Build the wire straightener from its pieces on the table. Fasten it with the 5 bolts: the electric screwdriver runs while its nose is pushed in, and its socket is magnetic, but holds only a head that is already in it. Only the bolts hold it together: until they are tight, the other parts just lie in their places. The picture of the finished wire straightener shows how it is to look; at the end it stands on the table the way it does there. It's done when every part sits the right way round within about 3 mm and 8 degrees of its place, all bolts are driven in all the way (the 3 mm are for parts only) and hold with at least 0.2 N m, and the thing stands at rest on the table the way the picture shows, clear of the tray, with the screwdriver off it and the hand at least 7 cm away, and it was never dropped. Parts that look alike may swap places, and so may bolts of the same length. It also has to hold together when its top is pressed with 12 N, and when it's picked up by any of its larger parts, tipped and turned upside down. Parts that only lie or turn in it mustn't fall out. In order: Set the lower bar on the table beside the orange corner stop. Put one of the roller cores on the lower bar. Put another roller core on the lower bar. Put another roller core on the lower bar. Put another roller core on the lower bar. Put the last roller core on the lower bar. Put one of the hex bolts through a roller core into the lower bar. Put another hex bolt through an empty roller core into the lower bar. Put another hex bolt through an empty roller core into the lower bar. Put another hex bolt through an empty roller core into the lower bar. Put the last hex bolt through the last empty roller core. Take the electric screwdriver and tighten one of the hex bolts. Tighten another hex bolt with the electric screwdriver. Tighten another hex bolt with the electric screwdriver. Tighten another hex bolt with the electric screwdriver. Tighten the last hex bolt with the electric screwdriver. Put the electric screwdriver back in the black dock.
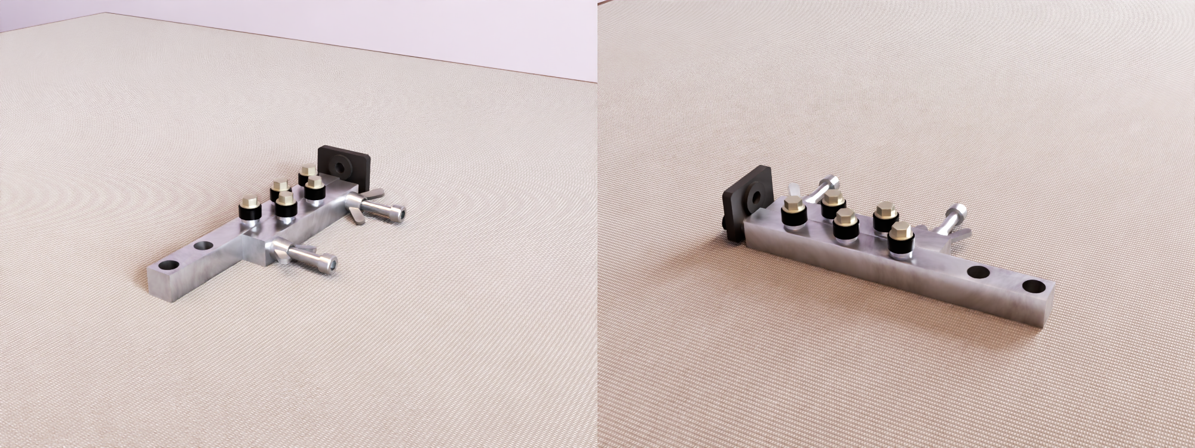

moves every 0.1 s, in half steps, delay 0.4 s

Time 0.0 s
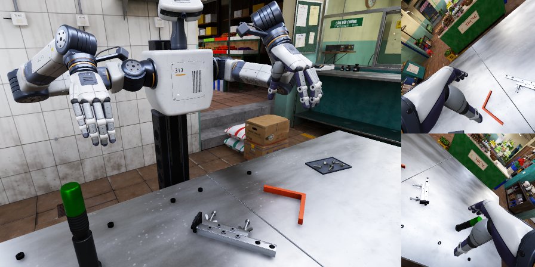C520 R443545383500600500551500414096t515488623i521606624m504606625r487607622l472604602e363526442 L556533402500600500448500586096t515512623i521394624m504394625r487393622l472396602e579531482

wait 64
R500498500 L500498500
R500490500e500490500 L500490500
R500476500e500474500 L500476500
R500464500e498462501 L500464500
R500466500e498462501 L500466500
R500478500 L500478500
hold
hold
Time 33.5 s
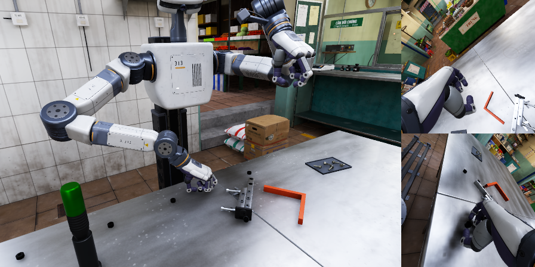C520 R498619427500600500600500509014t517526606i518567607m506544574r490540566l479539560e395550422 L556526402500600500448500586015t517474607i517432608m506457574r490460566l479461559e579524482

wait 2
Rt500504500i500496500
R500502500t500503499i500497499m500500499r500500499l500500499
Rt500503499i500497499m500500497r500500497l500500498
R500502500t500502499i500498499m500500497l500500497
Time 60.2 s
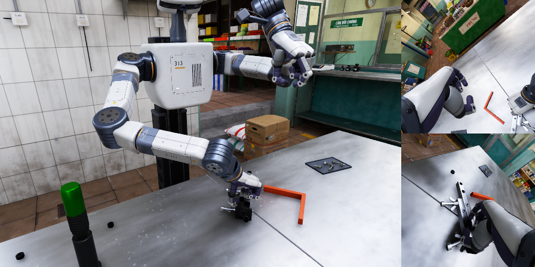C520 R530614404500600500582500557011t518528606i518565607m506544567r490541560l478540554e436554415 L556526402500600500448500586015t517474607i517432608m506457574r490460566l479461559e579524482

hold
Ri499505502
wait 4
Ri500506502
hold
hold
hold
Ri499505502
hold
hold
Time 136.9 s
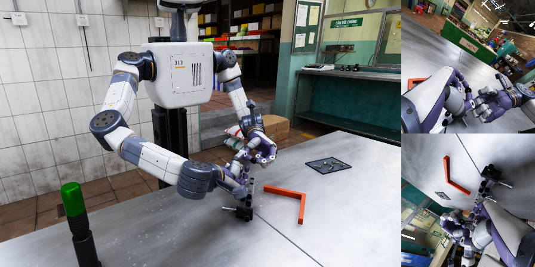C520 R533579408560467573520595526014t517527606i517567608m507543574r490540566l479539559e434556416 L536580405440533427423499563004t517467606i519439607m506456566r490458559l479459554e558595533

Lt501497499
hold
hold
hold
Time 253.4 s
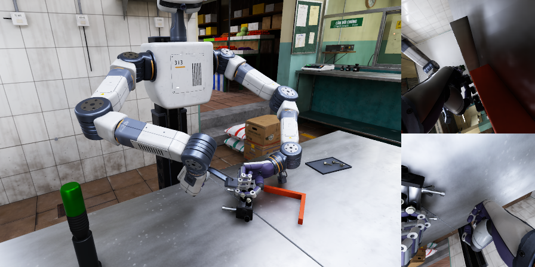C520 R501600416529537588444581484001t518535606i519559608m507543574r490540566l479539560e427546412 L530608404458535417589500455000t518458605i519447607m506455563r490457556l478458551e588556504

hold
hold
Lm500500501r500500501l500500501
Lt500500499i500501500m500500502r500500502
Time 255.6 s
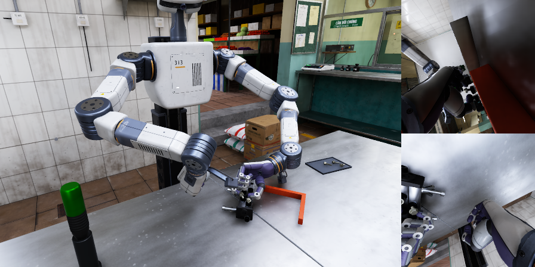C520 R501600416529537588444581484001t518535606i519559608m507543574r490540566l479539560e427546412 L530608404458535417589500455011t517471606i517435608m507456574r490460566l479461560e588556504

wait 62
L500500500501500497500
L497500499504498491500
L497500499507498487500
L496500500509498484500
L496502500508498482500
L495500498508498482500
L495500498507498484500
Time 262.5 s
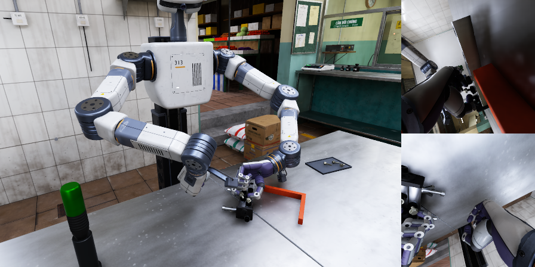C520 R501600416529537588444581484001t518535606i519559608m507543574r490540566l479539560e427546412 L530608404460539417589496455011t517471606i517435608m507456574r490460566l479461560e589554503

L497500499506500490500
L498502501503500494500
hold
hold
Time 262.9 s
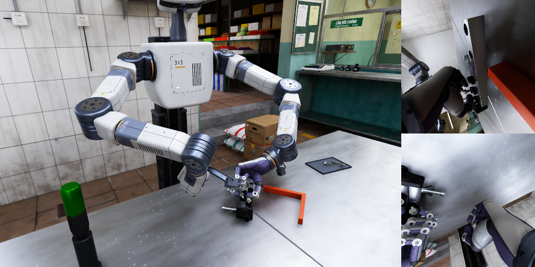C520 R501600416529537588444581484001t518535606i519559608m507543574r490540566l479539560e427546412 L529609404467549419589488456011t517471606i517435608m507456574r490460566l479461560e590547500

hold
hold
hold
L499500498t500499500i500502500
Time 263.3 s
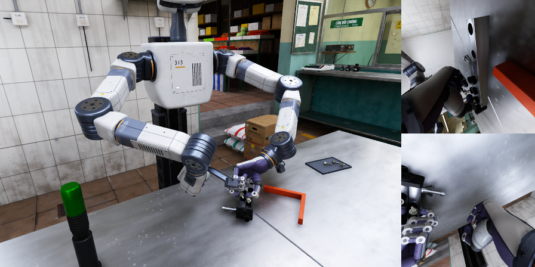C520 R501600416529537588444581484001t518535606i519559608m507543574r490540566l479539560e427546412 L529609404469551420589486456011t517471606i517435608m507456574r490460566l479461560e590545499

L500500496t500496499i500504499m500500498r500500498l500499498
Li501504499m500500497r500500497l500500497
Lt501495498i501504498m500500497r500500497l501500497
Lm500500497r500500497l501500497
Li500502499m500500497r500500497
Lt500499500i500501500m500500497r500500497l500500498
Lt500498500i500501500m500500497r500500497l500500498
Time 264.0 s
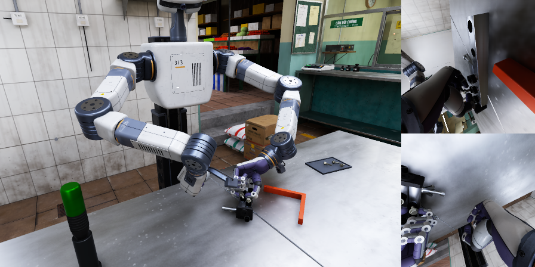C520 R501600416529537588444581484001t518535606i519559608m507543574r490540566l479539560e427546412 L529609403469551420589486456005t518467605i518439607m507456571r490460563l479461557e590545499

Lt499497500i500502500m500500497l500500498
Lt500497500i500503500m500500497r500499498l500499498
Lm500500497r500499498
L500500500t500497499m500499498l500499499
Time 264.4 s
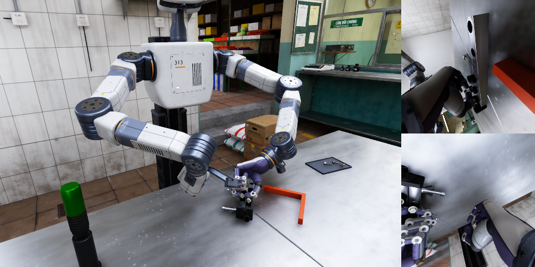C520 R501600416529537588444581484001t518535606i519559608m507543574r490540566l479539560e427546412 L529609403469551420589486456002t518465605i519441606m507456567r490460560l479461554e590545499

Lt500496499i500503500m500499498r500499499l500499499
hold
Li501503499r499499499
Lt501495498i501504498r499499499l499499499
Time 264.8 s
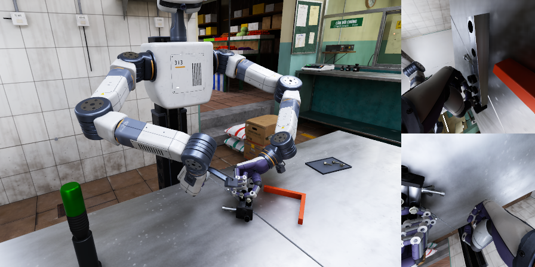C520 R501600416529537588444581484001t518535606i518559608m507543574r490540566l479539560e427546412 L529609403469551420589486456000t518464605i519443606m507456564r490459557l479460552e590545499

Lr500499499
hold
hold
hold
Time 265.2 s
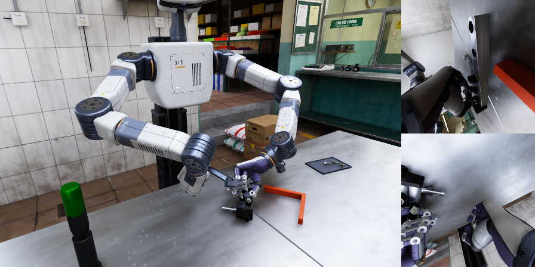C520 R501600416530537588444581484001t518535606i518559608m507543574r490540566l479539560e427546412 L529609403469551420589486456000t517464606i519443607m507455563r490458556l479459551e590545499

hold
hold
hold
hold
hold
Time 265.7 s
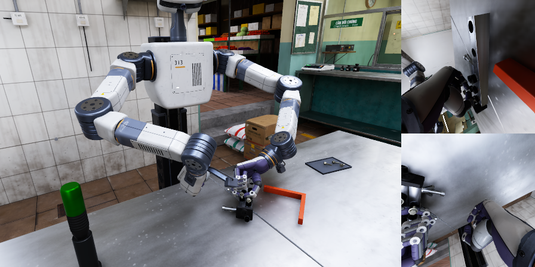C520 R501600416529537588444581484001t518535606i518559608m507543574r490540566l479539560e427546412 L529609403469551420589486456000t518464606i519444607m507455563r490457556l478458551e590545499

hold
hold
hold
hold
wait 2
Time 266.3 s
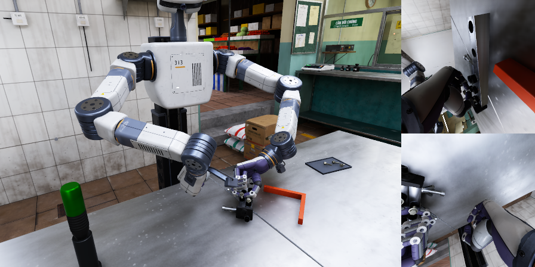C520 R501600416529537588444581484001t518535606i518559608m507543574r490540566l479539560e427546412 L529609403469551420589486456000t518464606i519444607m507455563r490457556l478458551e590545499

hold
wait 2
Li500502499
hold
Li500503499
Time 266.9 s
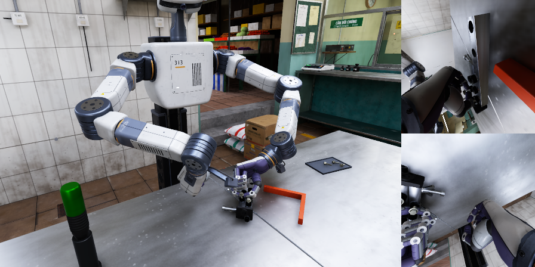C520 R501600416529537588444581484001t518535606i518559608m507543574r490540566l479539560e427546412 L529609403469551420589486456000t518464606i519444607m507455563r490457556l478458551e590545499

hold
Lt500495497
hold
hold
hold
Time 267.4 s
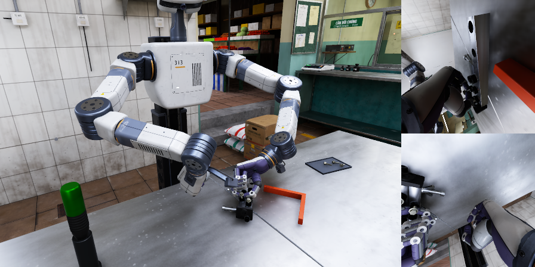C520 R501600416530537588444581484001t518535606i518559608m507543574r490540566l479539560e427546412 L529609403469551420589486456000t518464606i519444607m507455563r490457556l478458551e590545499

Lt500497499
hold
Li500503499
Lt500497499
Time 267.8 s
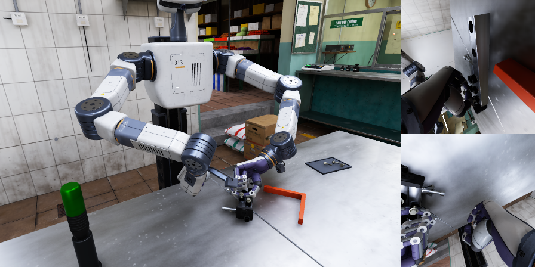C520 R501600416530537588444581484001t518535606i518559608m507543574r490540566l479539560e427546412 L529609403469551420589486456000t518462605i519445607m507455563r490457556l478458551e590545499

hold
hold
hold
hold
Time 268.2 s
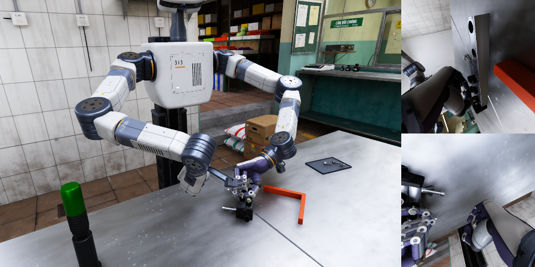C520 R501600416529537588444581484001t518535606i518559608m507543574r490540566l479539560e427546412 L529609403469551420589486456000t518461605i519445607m507455563r490457556l478458551e590545499

hold
hold
hold
hold
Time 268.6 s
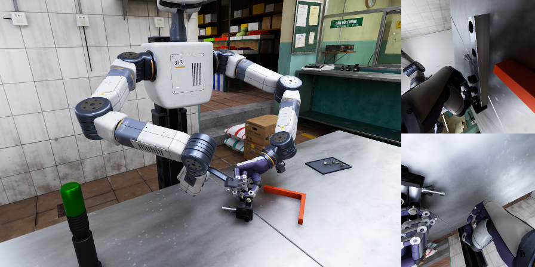C520 R501600416530537588444581484001t518535606i518559608m507543574r490540566l479539560e427546412 L529609403469551420589486456000t518461605i519445607m507455563r490457556l478458551e590545499

hold
hold
hold
hold
hold
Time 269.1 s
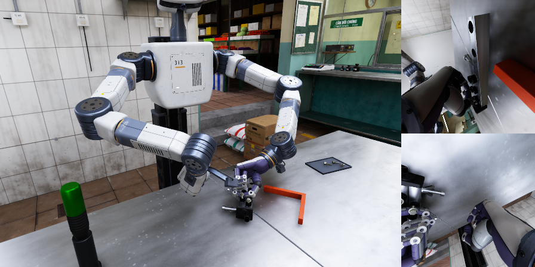C520 R501600416529537588444581484001t518535606i518559608m507543574r490540566l479539560e427546412 L529609403469551420589486456000t518461605i519445607m507455563r490457556l478458551e590545499

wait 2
L500498500
hold
Li501504498
Lt501496499
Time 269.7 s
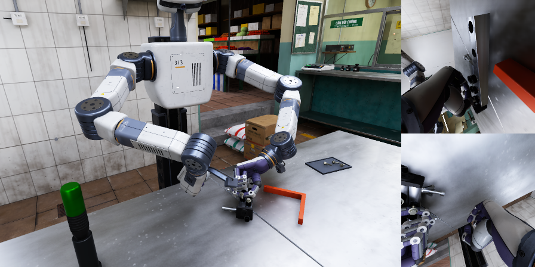C520 R501600416529537588444581484001t518535606i518559608m507543574r490540566l479539560e427546412 L529609403469551420589486456000t518461605i519445607m507455563r490457556l478458551e590545499

hold
hold
hold
hold
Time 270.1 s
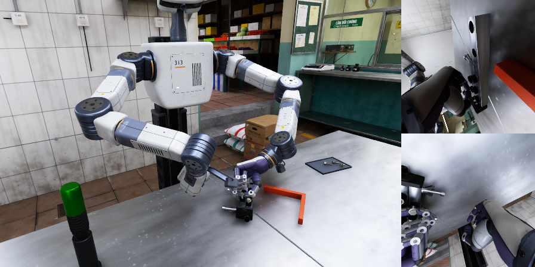C520 R501600416529537588444581484001t518535606i518559608m507543574r490540566l479539560e427546412 L529609403469551420589486456000t518461605i519445607m507455563r490457556l478458551e590545499

hold
hold
hold
hold
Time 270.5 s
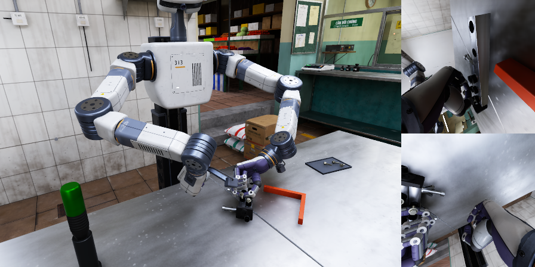C520 R501600416529537588444581484001t518535606i518559608m507543574r490540566l479539560e427546412 L529609403469551420589486456000t518461606i519445607m507455563r490457556l478458551e590545499

hold
hold
hold
hold
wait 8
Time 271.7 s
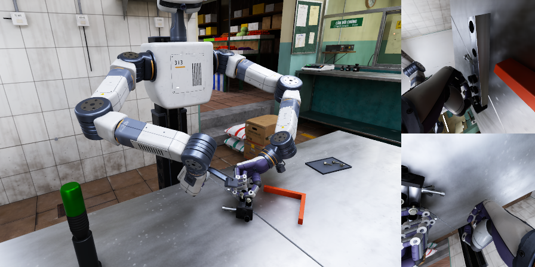C520 R501600416529537588444581484001t518535606i518559608m507543574r490540566l479539560e427546412 L529609403469551420589486456000t518461606i519445607m507455563r490457556l478458551e590545499

Lt500496498
hold
hold
hold
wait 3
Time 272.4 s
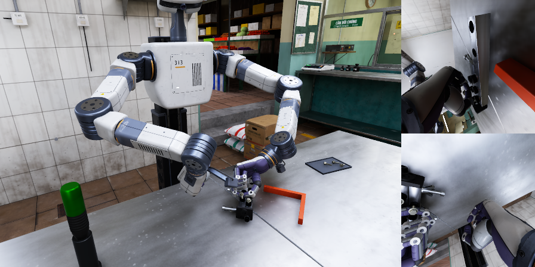C520 R501600416529537588444581484001t518535606i518559608m507543574r490540566l479539560e427546412 L529609403469551420589486456000t518461606i519445607m507455563r490457556l478458551e590545499

hold
hold
hold
hold
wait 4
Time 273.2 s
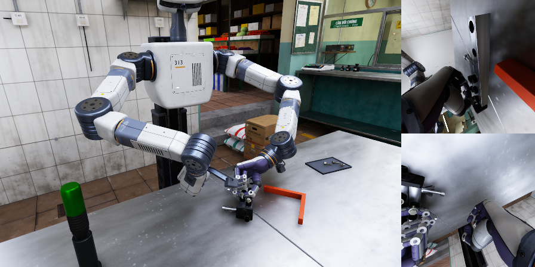C520 R501600416529537588444581484001t518535606i518559608m507543574r490540566l479539560e427546412 L529609403469551420589486456000t518461606i519445607m507455563r490457556l478458551e590545499

hold
hold
hold
hold
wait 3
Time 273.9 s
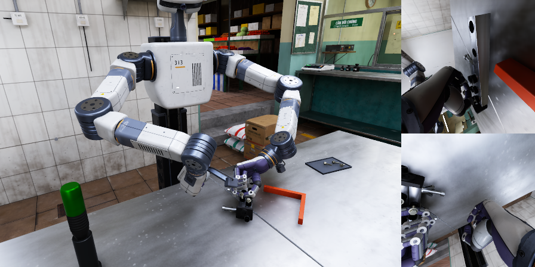C520 R501600416529537588444581484001t518535606i518559608m507543574r490540566l479539560e427546412 L529609403469551420589486456000t518461606i519445607m507455563r490457556l478458551e590545499

hold
hold
hold
hold
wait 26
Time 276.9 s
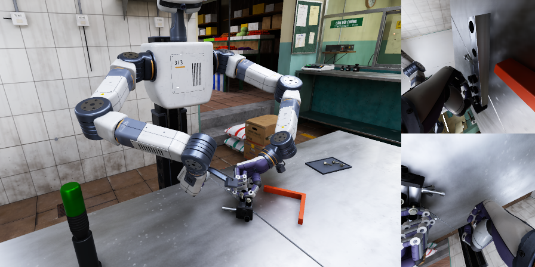C520 R501600416529537588444581484001t518535606i518559608m507543574r490540566l479539560e427546412 L529609403469551420589486456000t518461606i519445607m507455563r490457556l478458551e590545499

hold
hold
hold
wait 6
L500498500496500502500
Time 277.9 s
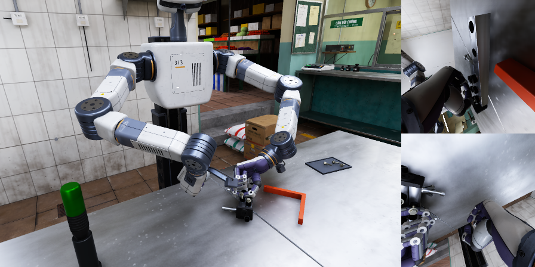C520 R501600416529537588444581484001t518535606i518559608m507543574r490540566l479539560e427546412 L529609403469551420589486456000t518461606i519445607m507455563r490457556l478458551e590545499

L500498500493500504500
L499500503491500505500
L500502504487500505500
L501500502485500506500
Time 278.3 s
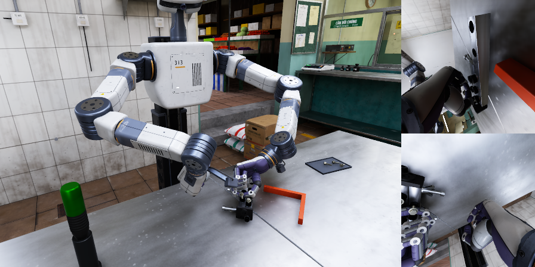C520 R501600416530537588444581484001t518535606i518559608m507543574r490540566l479539560e427546412 L529608403468550419589486456000t518461606i519445607m507455563r490457556l478458551e590545499

L504502503485500506500
L502500504487500505500
L501500502489500504500
L500498500490500503500
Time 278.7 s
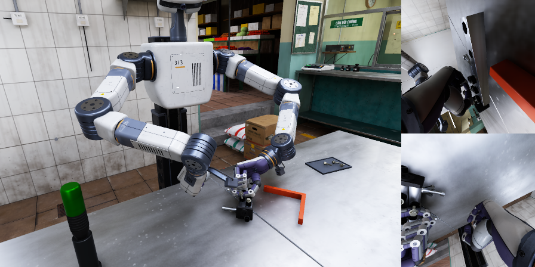C520 R501600416530537588444581484001t518535606i518559608m507543574r490540566l479539560e427546412 L529608404467542415589486457000t518461606i519445607m507455563r490457556l478458551e591550503

L501500502494500501500i500504498
L501498502496500502500
L500500500
hold
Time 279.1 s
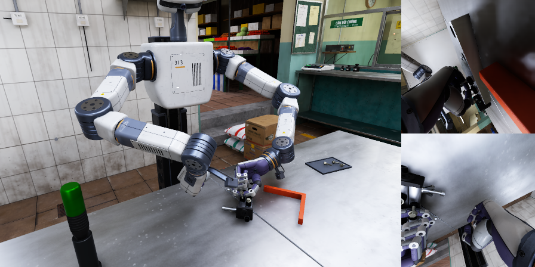C520 R501600416530537588444581484001t518535606i518559608m507543574r490540566l479539560e427546412 L529608404465533412590485459000t518461606i519445607m507455563r490457556l478458551e590555506

hold
hold
hold
hold
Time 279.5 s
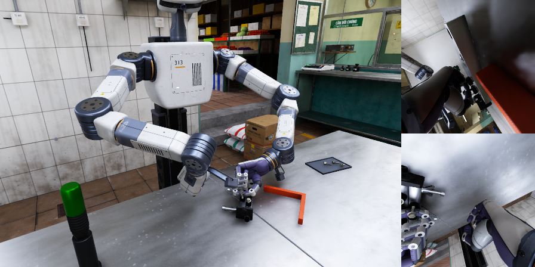C520 R501600416530537588444581484001t518535606i518559608m507543574r490540566l479539560e427546412 L529608404465531412590485459000t518461606i519445608m507455563r490457556l478458551e590555507

hold
hold
hold
hold
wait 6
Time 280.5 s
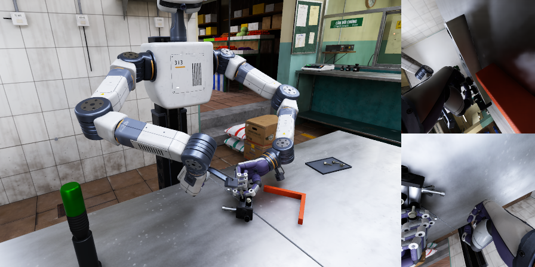C520 R501600416529537588444581484001t518535606i518559608m507543574r490540566l479539560e427546412 L529608404465532412590485459000t518461606i519445608m507455563r490457556l478458551e590555507

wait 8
Lt500497498i500503499m500500501
L501502502t500498498i500502499r500500501l501500501
Lt500498499m500500502r500501502l501501502
L503504501m500501503r500501503l500501503
Lt500499499i500501499m500501503r500501503
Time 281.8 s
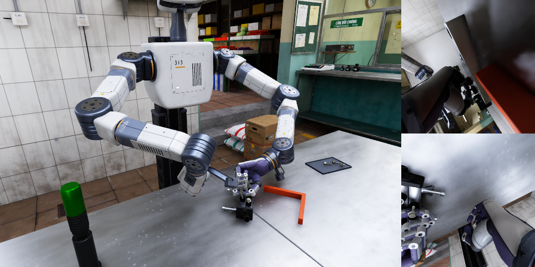C520 R501600416529537588444581484001t518535606i518559608m507543574r490540566l479539560e427546412 L529608404465532412590485459000t518461606i519445608m507455563r490457556l478458551e590555507

L500502500m500500503l500501502
Lm500500503r500500502
Lt500499500l500501501
Lr500500502l500500501
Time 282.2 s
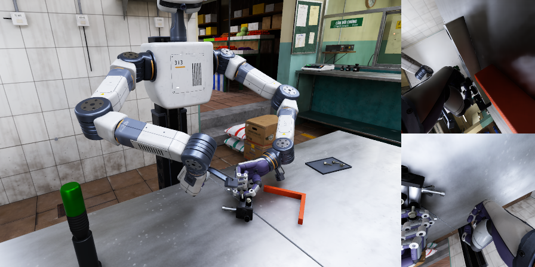C520 R501600416529537588444581484001t518535606i518559608m507543574r490540566l479539560e427546412 L529608404465532412590485459000t518461606i519445608m507456565r490458558l479459553e590556507

Li500501500m500500501
Lr500501501
Ll500500501
hold
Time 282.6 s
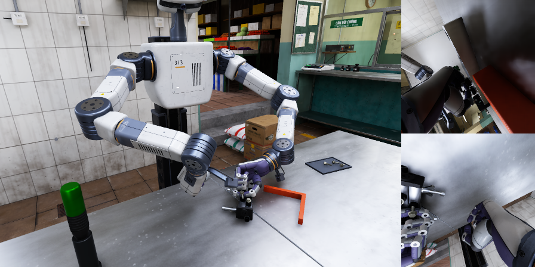C520 R501600416530537588444581484001t518535606i518559608m507543574r490540566l479539560e427546412 L529608404465532412590485459000t517461606i519445607m507456568r490458560l479460555e590556507

Lm500500501
hold
hold
hold
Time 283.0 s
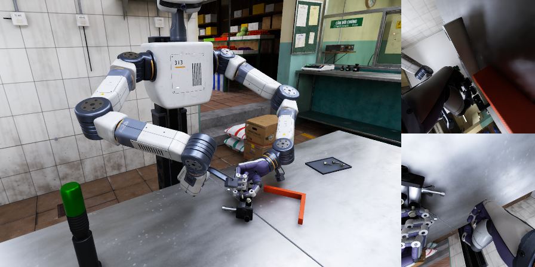C520 R501600416529537588444581484001t518535606i518559608m507543574r490540566l479539560e427546412 L529608404465532412590485459000t517461606i519445608m507456570r490459562l479460556e590556507

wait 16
Li500502499
hold
hold
hold
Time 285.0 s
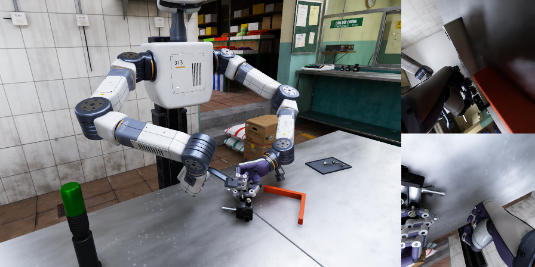C520 R501600416529537588444581484001t518535606i518559608m507543574r490540566l479539560e427546412 L529608404465532412590485459000t517461606i519445608m507456570r490459562l479460556e590556507

hold
Li500501500
Lt500499500
Lt500501500i500499500
Lt500503500i500497500
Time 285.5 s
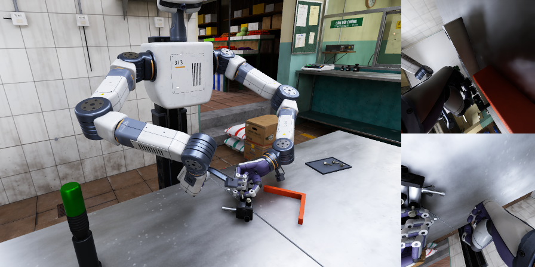C520 R501600416529537588444581484001t518535606i518559608m507543574r490540566l479539560e427546412 L529608404465532412590485459000t517461606i519445608m507456570r490459562l479460556e590556507

hold
Lm500500502r500500502l500500501
Lt500503500i499497500r500500503l500501502
Lm500500503l500501503
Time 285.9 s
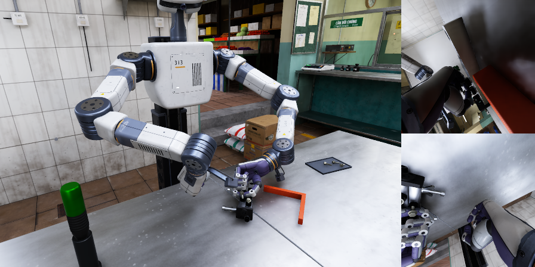C520 R501600416529537588444581484001t518535606i518559608m507543574r490540566l479539560e427546412 L529608404465532412590485459000t517462606i519444608m507456570r490459562l479460556e590556507

Lr500500502
Lm499500502
Lt500505501i499496500
hold
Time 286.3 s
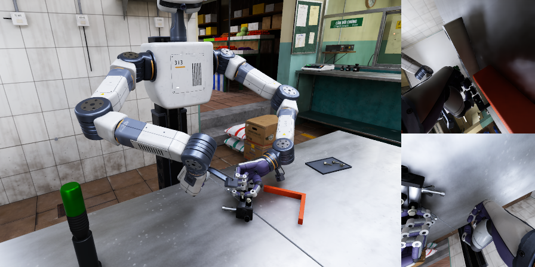C520 R501600416529537588444581484001t518535606i518559608m507543574r490540566l479539560e427546412 L529608404465532412590485459002t517466606i518440608m507456572r490459564l479461558e590556507

Lt500503500
hold
hold
hold
